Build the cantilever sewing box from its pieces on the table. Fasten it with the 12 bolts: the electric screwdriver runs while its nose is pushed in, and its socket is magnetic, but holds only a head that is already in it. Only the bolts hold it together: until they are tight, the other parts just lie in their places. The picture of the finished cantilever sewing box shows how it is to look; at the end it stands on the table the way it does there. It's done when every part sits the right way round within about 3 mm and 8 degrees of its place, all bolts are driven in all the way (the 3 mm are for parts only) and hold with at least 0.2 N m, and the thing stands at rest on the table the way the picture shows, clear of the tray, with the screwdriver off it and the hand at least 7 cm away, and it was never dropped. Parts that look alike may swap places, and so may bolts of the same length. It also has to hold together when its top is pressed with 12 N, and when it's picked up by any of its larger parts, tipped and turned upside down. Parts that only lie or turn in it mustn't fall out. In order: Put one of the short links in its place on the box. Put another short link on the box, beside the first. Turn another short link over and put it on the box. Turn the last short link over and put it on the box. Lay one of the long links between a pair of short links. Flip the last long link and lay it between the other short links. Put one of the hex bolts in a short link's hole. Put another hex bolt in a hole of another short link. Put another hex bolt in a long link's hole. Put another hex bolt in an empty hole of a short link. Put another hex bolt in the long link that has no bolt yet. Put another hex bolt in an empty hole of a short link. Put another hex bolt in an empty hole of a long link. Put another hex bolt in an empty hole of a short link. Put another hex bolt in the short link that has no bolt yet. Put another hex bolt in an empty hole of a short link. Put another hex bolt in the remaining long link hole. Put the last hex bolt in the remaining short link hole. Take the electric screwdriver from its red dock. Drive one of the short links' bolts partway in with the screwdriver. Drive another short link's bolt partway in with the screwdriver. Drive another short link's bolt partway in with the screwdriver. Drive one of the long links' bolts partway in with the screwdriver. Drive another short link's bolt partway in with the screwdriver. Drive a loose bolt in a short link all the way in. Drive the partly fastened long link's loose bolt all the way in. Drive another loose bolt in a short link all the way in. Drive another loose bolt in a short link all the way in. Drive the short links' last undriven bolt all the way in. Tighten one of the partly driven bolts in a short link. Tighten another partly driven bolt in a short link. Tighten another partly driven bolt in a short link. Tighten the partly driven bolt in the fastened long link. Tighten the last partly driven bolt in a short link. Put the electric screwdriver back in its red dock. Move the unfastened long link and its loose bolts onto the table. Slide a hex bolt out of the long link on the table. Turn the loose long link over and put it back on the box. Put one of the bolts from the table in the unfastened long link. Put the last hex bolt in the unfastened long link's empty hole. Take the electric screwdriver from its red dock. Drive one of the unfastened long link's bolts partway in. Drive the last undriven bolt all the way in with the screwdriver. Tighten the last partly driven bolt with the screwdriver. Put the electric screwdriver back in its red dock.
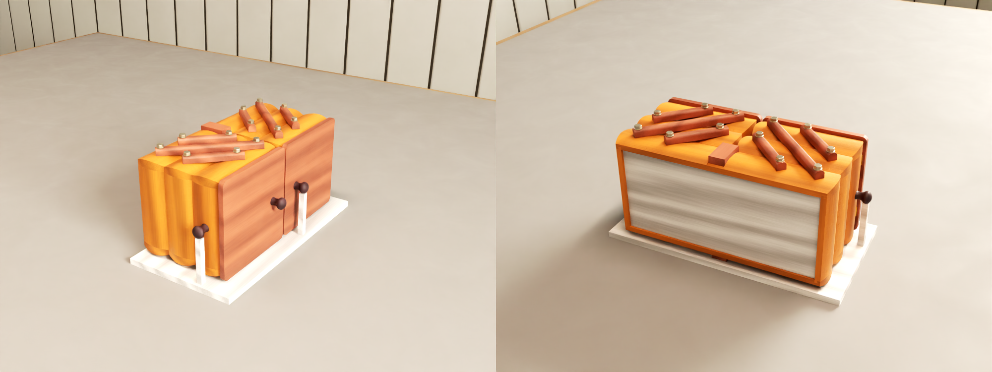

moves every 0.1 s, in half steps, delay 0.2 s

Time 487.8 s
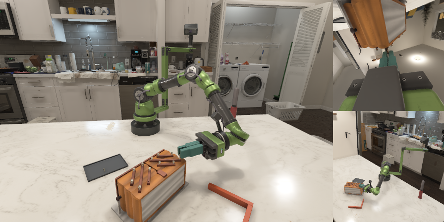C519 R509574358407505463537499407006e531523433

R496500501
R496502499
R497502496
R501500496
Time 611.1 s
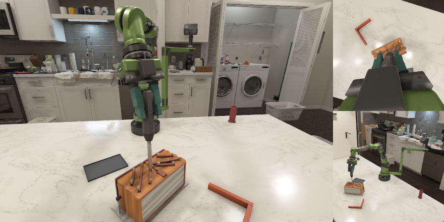C519 R489539343520594471416501446033e481483437

hold
hold
hold
hold
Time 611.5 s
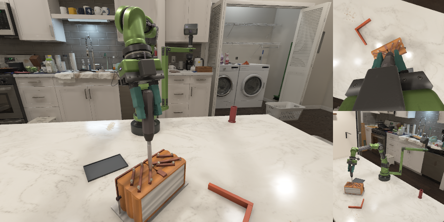C519 R489539343520594471416501446033e481483437

hold
hold
hold
hold
R502502500499500504500
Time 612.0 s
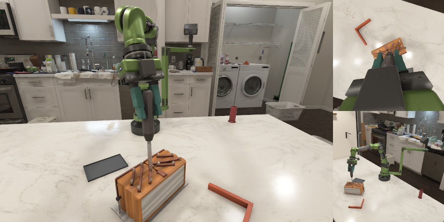C519 R489539343519594471416501446033e481483437

R514504499498500513500
R525508502497500519500
R527510501496500523500
R521510502497500519500
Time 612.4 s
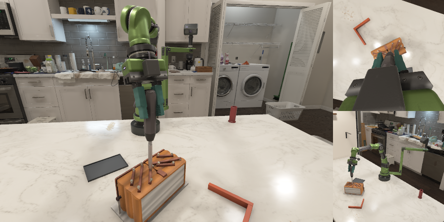C519 R492539343513595471416494446033e483483438

R510510500498500513500
hold
hold
R494508499500500500500
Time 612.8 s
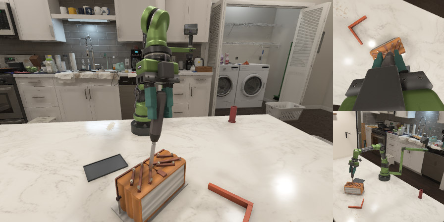C519 R495540344505595470417487446033e486484439

R486508499501500494500
R477506498502500487500
R473506497501500486500
R475506498502500487500
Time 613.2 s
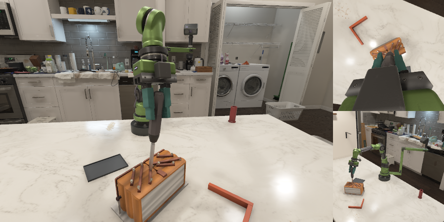C519 R494540343509595470417491446033e485483438

R481500497501500492500
R489498498499500496500
R493498497
hold
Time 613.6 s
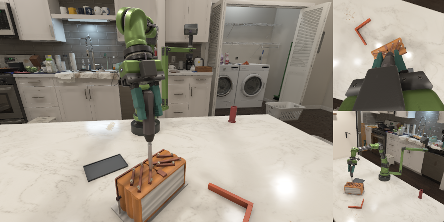C519 R489539343520594471416501446033e481483438

R498502498
hold
hold
hold
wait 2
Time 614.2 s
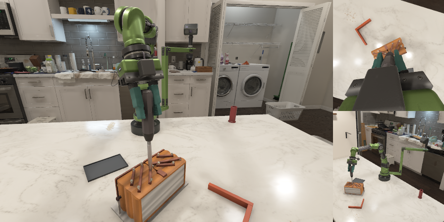C519 R489539343520594471416501446033e480483438

hold
hold
hold
hold
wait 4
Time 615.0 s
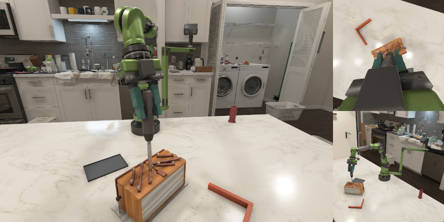C519 R489539343520594471416501446033e480483438

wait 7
R500500498
hold
R502498500
R502496500500500502500
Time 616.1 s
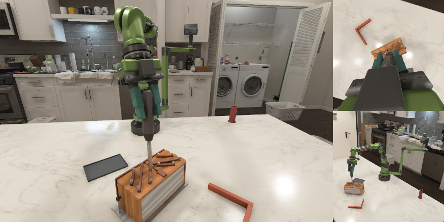C519 R489539343520594471416501446033e481483438

R502494500
R502494500
R502494502
hold
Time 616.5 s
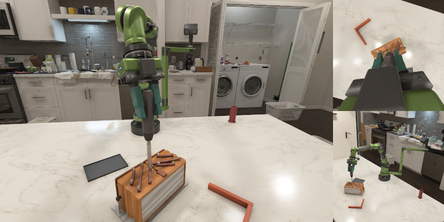C519 R489538343519594471416500446033e481483437

hold
hold
hold
hold
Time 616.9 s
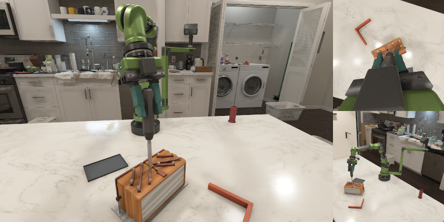C519 R490538343519594471416500446033e481483437

hold
hold
hold
hold
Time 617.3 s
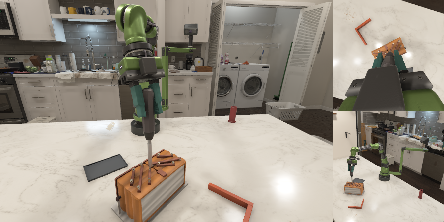C519 R490538343519594471416500446033e481483437

hold
hold
hold
hold
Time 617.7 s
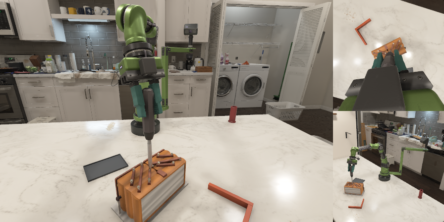C519 R490538343519594471416500446033e481483437

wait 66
R500496500
R500494498
R501490496
R501484494
R502482489
R502484487
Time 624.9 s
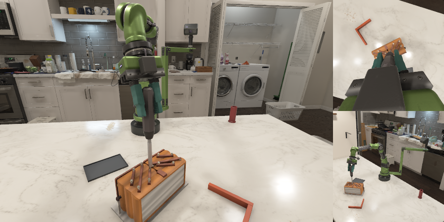C519 R490536342519594471416500446033e481483437

R502492491
hold
R500498500
hold
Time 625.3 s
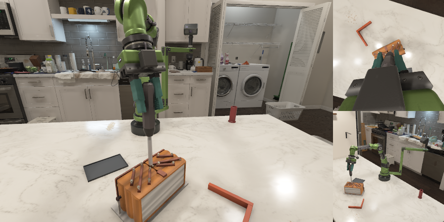C519 R490534340519594471416500446033e481484435

hold
R500498500
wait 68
R500498502498500502500
R505502513495500505500
R507508527491500508500
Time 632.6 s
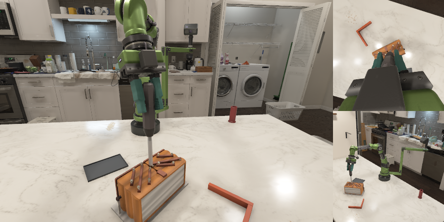C519 R490534340519594471416500446033e481484435

R507510529491500508500
R506510521493500507500
R502508510
R501506504
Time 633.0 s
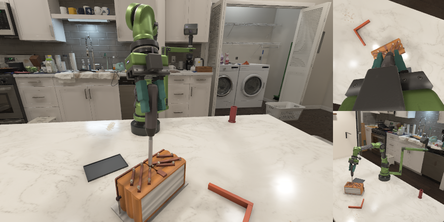C519 R492536346513593465416491446033e481481444

hold
R500502500
R500502500
R500502500
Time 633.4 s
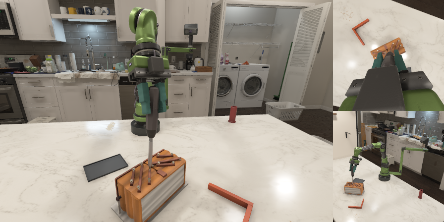C519 R492537346513593465416491446033e481480444

hold
R500500500
hold
hold
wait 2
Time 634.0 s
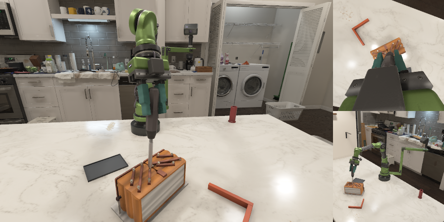C519 R492538346513593465416491446033e481481444

R500498502498500500500
hold
R500500500
R500504498
R500508498
R498510498
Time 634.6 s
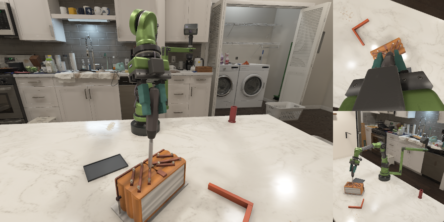C519 R492538346513592464416490446033e480480445

R496514499502500500500
R498512498504500497500
R497510496506500497500
R495508493508500497500
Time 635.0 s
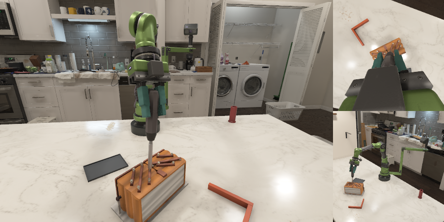C519 R491540346513592464416491446033e481481443

R492508489509500494500
R490502490509500494500
R493500493507500495500
R495500497
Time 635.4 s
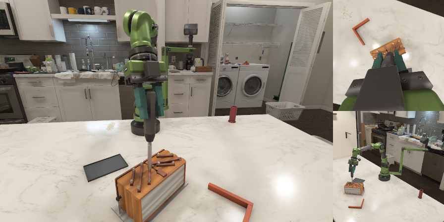C519 R490540344516593468416496445033e481482440

hold
hold
hold
hold
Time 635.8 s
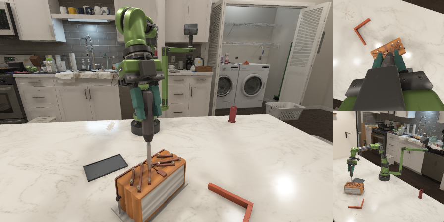C519 R489539343519594471416499445033e481483438

hold
hold
hold
hold
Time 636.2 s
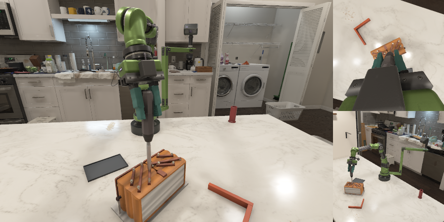C519 R489539343519594471416499445033e481483438

hold
hold
R498502498
hold
R500502498
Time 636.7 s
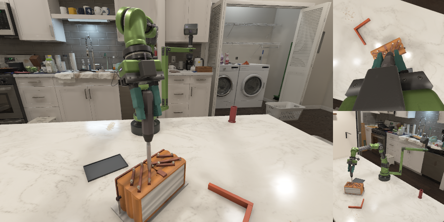C519 R489539343519594471416499445033e481483437

R502502498
R500502500
R500502502
R498502502
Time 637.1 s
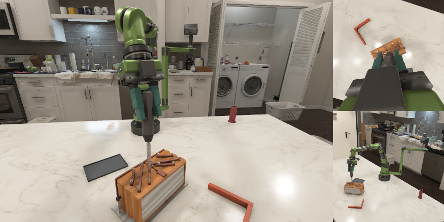C519 R489539343518594471416500445033e481483437

R498502500
R497502496
hold
R502502498
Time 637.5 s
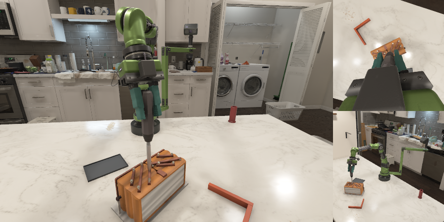C519 R489539343519594471416500445033e481483437

hold
R502502502
hold
R500504502
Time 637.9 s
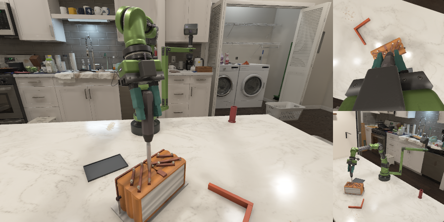C519 R489539343518594471416500445033e481483437

R500508500
R502512498
R502512498
R502510500
